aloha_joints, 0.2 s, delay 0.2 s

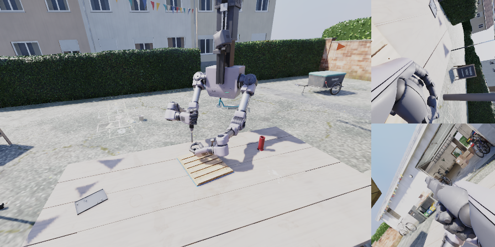R joints 37 -8 86 88 -91 32, 527 49 336, -67 74 3, 74 66 6, 0, tips 65 95 80, 21 35 64, 5 32 59, -11 29 55, -27 39 68. L joints 30 -2 67 75 -81 37, 570 -3 116, -38 -92 11, -78 39 49, 0, tips 15 -42 108, 21 -52 109, 5 -44 67, -12 -41 60, -27 -39 54. Torso joints 407. Base. Camera 1429 536 734, -76 -51 -41, -54 84 -5
[0.525, -0.040, 1.166, 1.304, -1.419, 0.641, 0.00, 0.015, -0.042, 0.108, 0.021, -0.052, 0.109, 0.005, -0.044, 0.067, -0.012, -0.041, 0.060, -0.027, -0.039, 0.054, 0.651, -0.132, 1.503, 1.539, -1.596, 0.556, 0.00, 0.065, 0.095, 0.080, 0.021, 0.035, 0.064, 0.005, 0.032, 0.059, -0.011, 0.029, 0.055, -0.027, 0.039, 0.068, 0.407, 0.000, 0.000, 0.000]

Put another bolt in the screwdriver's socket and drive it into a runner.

[0.530, -0.039, 1.176, 1.307, -1.437, 0.729, 0.00, 0.016, -0.045, 0.106, 0.021, -0.048, 0.107, 0.005, -0.044, 0.067, -0.012, -0.041, 0.060, -0.027, -0.039, 0.054, 0.653, -0.132, 1.503, 1.535, -1.598, 0.555, 0.00, 0.064, 0.096, 0.080, 0.021, 0.037, 0.061, 0.005, 0.036, 0.056, -0.011, 0.030, 0.052, -0.027, 0.040, 0.067, 0.407, 0.000, 0.000, 0.000]
